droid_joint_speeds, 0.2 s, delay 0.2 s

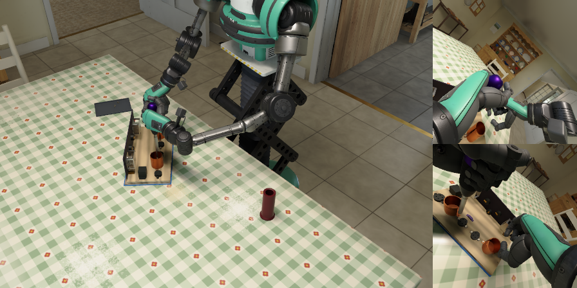R joints 24 13 -51 108 -10 -95 64, 435 -17 105, 0 0 -100, 96 -27 0, 4, tips 18 33 107, 18 61 108, 6 43 74, -10 40 66, -22 39 59. L joints 26 24 -25 72 129 -70 -12, 464 45 224, -51 -86 4, -85 50 -13, 0, tips 35 -64 103, 20 -37 69, 5 -36 69, -9 -31 64, -22 -30 62. Torso joints 317. Base. Camera 988 1220 1069, -43 -64 -63, -83 56 -1

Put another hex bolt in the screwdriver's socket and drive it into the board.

[0.00, 0.01, 0.01, 0.00, 0.01, 0.00, 0.00, 0.96, 0.000, 0.000, 0.000, 0.000, 0.000, 0.000, 0.000, 0.000, 0.000, 0.000, 0.000, 0.000, 0.000, 0.000, 0.000, 0.01, -0.02, -0.01, -0.02, -0.01, 0.00, -0.01, 1.00, 0.000, 0.000, 0.000, 0.000, 0.000, 0.000, 0.000, 0.000, 0.000, 0.000, 0.000, 0.000, 0.000, 0.000, 0.000, 0.000, 0.000, 0.000, 0.00]
